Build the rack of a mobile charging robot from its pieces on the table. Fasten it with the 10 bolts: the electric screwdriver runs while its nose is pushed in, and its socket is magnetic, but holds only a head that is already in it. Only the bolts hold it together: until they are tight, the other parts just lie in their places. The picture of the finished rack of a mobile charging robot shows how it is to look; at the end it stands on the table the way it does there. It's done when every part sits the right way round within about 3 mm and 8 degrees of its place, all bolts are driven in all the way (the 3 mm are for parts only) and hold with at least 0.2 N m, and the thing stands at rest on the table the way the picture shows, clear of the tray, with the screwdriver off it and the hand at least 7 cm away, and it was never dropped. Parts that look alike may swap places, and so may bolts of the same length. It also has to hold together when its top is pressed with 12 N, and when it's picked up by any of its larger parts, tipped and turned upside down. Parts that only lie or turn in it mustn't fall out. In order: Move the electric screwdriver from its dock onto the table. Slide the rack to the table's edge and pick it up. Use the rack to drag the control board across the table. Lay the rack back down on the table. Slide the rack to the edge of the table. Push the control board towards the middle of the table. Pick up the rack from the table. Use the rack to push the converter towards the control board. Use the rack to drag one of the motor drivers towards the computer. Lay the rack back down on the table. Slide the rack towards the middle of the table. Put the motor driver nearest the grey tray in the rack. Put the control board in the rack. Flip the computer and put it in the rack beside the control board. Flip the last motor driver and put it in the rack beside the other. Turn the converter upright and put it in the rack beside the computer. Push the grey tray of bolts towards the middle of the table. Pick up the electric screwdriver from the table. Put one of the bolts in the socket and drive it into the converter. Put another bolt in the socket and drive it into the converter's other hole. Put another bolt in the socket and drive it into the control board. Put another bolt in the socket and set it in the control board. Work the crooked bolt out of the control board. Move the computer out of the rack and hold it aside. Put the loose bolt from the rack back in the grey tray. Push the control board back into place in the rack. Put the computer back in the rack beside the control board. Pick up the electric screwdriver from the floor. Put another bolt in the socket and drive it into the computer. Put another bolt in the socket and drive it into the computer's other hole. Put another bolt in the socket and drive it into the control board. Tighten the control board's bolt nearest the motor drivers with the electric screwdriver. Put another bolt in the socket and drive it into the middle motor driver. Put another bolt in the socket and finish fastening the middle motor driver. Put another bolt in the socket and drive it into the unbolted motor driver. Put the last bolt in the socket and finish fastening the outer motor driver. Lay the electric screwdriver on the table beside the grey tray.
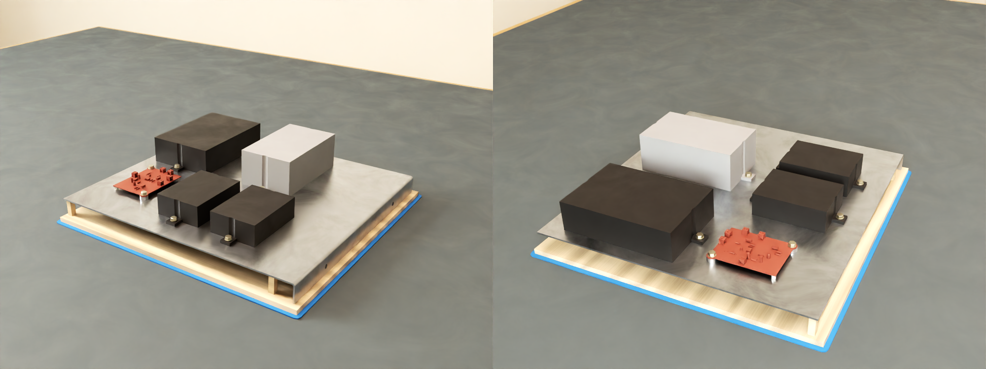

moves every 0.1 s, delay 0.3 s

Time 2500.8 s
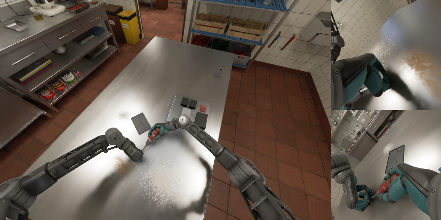C558 R480666304440530426436537567027t515526624i524567625m506568626r489543556e581629254 L460678279511599510425502566000t518460606i519448608m507455563r490457556e375611235 E501558

R497500498t504531488 L500500500501500499500
R497500497 L500499501503500497500
R496500496 L500499501505500495500
R496500495 L501499501507500494500
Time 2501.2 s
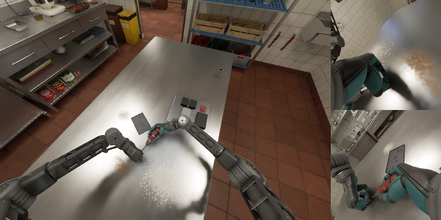C558 R480666303440530426436537567027t515526624i524567625m506568626r489543556e581629253 L459678279511599510425502566000t518460606i519448608m507455563r490457556e375611234 E501558

R495499495 L501499501509500493500t499494497
R495500494 L501499501509500492500
R494500493 L501499501507500494500
R494500492 L501498502504500497500
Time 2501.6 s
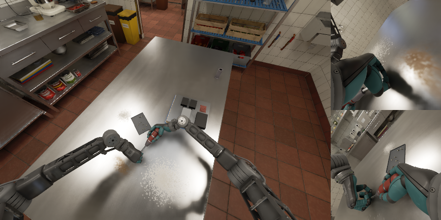C558 R479666302440530426436537567027t515526624i524567625m506568626r489543556e581630253 L459678279516597515425502566000t519460606i519448608m507455563r490457556e373609231 E501558

R495500493 L502499503
R496501495
Li501505498
Lt499495497i500503500
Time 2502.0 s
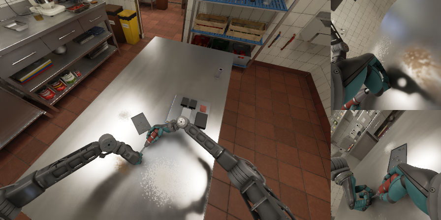C558 R478665301440530426436537567027t514526624i524567625m506568625r489543556e582630253 L459678279524594524425502566000t519460607i519448607m507455563r490457556e371607227 E501558

Li500502500m500501502r500500501
Lt499495497m500501503r500501502
Rt507531488
Lm500500502r500501502
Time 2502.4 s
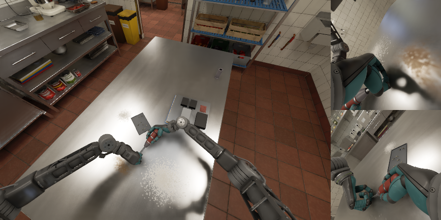C558 R477665301440531426436537568027t514526624i524567625m506569625r489543556e582630252 L459678279524594524425502566000t519461607i520450606m507455563r490457556e370607227 E501558

R497501496
R499500498
R500500499m499485494 Lt499497498
R500500500 Lt500499500i500501500
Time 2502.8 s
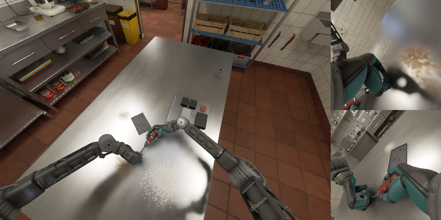C558 R477665301440531426436537568027t514526624i524567625m506569625r489543556e582630252 L459678279524594524425502566000t519461607i520450606m507456566r490458558e370607227 E501558

R500500500 Lt500502500i500498500r500500499
Lt500504500i500496500
Lt500508501i499491500m500500501r500500501
Lt499507501i498489501m500500502r500501504
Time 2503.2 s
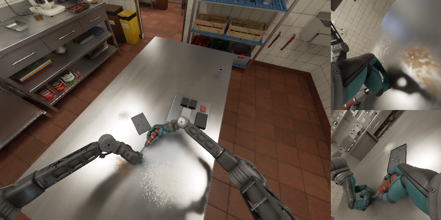C558 R478666302440530426436537567027t515526624i524567625m505568625r489543556e581630253 L460678279524594524425502566000t519461607i519450607m507456566r490458559e371608227 E501558

Lt498504499i498490502m500501505r500501505
Rt504531489 Lt499500498i499497501m500500505r500501505
Lt499498499i500501501m500500505
Lm500500502r500500502
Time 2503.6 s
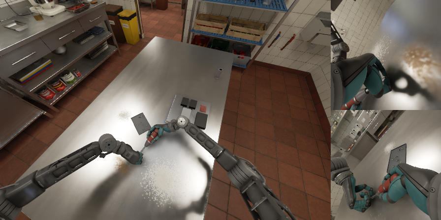C558 R478666301440530426436537567027t516526624i524567625m505568625r489543556e581630253 L460677280524594525425502566004t519468608i519442606m507456567r490459560e371608228 E501558

Lm500500502
Rt503531488 Lr500500501
hold
hold
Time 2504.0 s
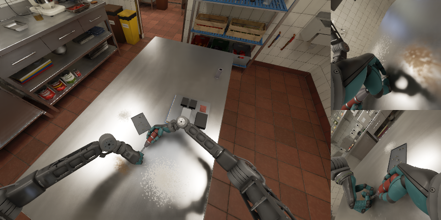C558 R478666301440530426436537567027t516526624i524567625m505568625r489543556e581630253 L460677280524594525425502566004t517467606i518439608m507456573r490460565e371608228 E501558

hold
hold
hold
hold
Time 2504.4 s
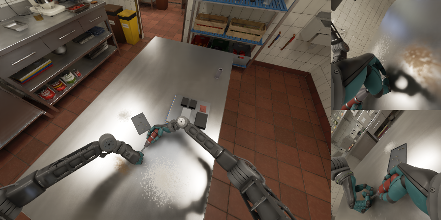C558 R478666301440530426436537567027t515526624i524567625m505568625r489543556e581630253 L460677280524594525425502566004t517467607i518439608m507456574r490460566e371608228 E501558

hold
Rm501486495
hold
hold
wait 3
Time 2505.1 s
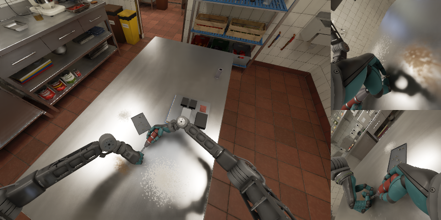C558 R478666301440530426436537567027t515526624i524567625m506569625r489543556e581630253 L460677280524594525425502566004t517467607i518439608m507456574r490460566e371608228 E501558

hold
hold
hold
hold
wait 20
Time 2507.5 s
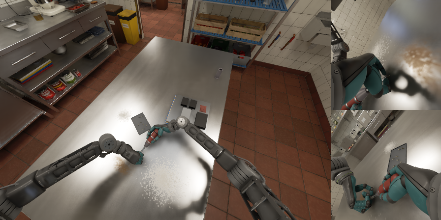C558 R478666301440530426436537567027t515526624i524567625m506569625r489543556e581630253 L460678280524594525425502566004t517467607i518439608m507456574r490460566e371608228 E501558

hold
hold
hold
Rt505531489
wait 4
Ri497484495
hold
hold
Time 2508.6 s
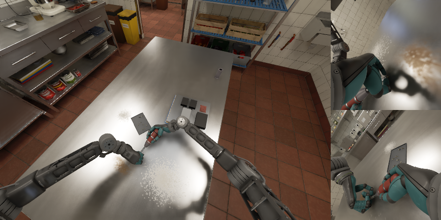C558 R478666301440530426436537567027t515526624i524567625m506568625r489543556e581630253 L460677280524594525425502566004t517467607i518439608m507456574r490460566e371608228 E501558

hold
Rt505531488
hold
hold
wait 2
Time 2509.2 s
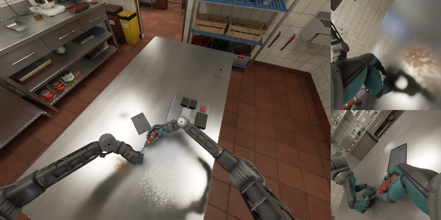C558 R478666301440530426436537567027t515526624i524567625m506568625r489543556e581630253 L460678280524594525425502566004t517467607i518439608m507456574r490460566e371608228 E501558

R501498501
R506493506 Lt501498499i501503499m500500499r500500499
R512486513 Lt501495498i501505498m500500497r500500497
R515477517502501498500 Lt501494497i501506497
R516471517504501496500 L500498501t500495498m500500497r500500497
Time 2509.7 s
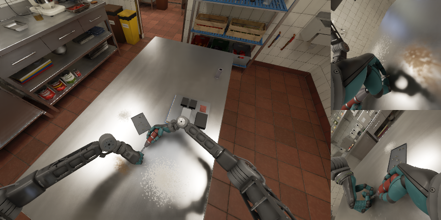C558 R478665301440530426436537567027t516526624i524567625m506568625r489543556e581630253 L460678279524594525425502566004t517467607i518439608m507456574r490460566e371608228 E501558

R520467517507502492500 L500488500t499503502i499497502m499500502r500500503
R524466519509503489500e526475513 L500478501500499500500
R529469524511503487500 L499479506499493500500r500500503
R532475527512503487500t504531489 L499487511498486500500m500500502
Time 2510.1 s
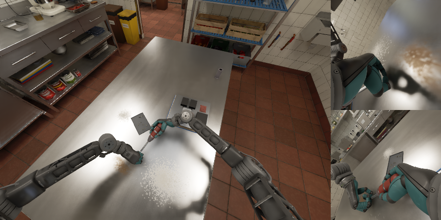C558 R484656308440535428438537569027t516526624i524567625m506568625r489543556e585626255 L460677279524594525425502566000t518461604i519445605m507456570r490460563e371608228 E501558

R533479527512503486500 L498494514498482501500
R532478526512503486500 L498498515497481501500
R530476526512503485500 L498500516497480501500
R529475527513504485500 L498500517498480501500
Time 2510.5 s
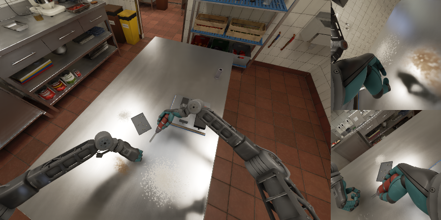C558 R497646318445556438448536578027t516526624i524568625m506568625r489543556e595616260 L459670282520594526417502556001t517465607i518441608m506456574r490460566e369605227 E501558

R528476526513503486500 L498500516498480501500
R527477525512503486500t503531488 L498500516498480501500
R527477524512503485500 L498500516498480501500
R526477523513504485500 L498500517498481500500
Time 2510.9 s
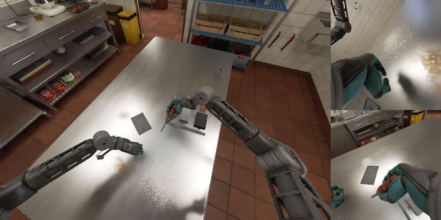C558 R510637329457577453460531586027t516526624i524568625m506568625r489543556e601606264 L458670289511596527405502531002t517466607i518441608m506456574r490460566e368604226 E501558

R526480523513504486500 L498500516497481500500
R525484523512503486500 L498500516497480500500
R524488523512503485500 L498499516498480500500
R523491523512503485500e503485504 L498499516498480499500
